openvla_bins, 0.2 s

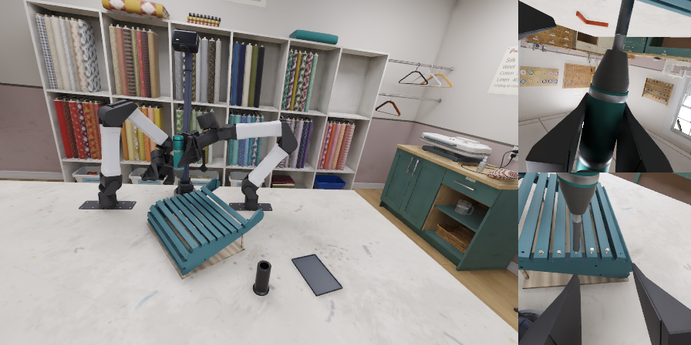R -376 26 938, 34 72 -60, -71 -22 -67, 62. L -305 -33 868, -65 45 -61, 75 30 -59, 37. Camera 556, 11 -92 -37

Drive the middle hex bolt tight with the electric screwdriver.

128 128 128 128 128 128 210 128 128 128 128 128 128 93
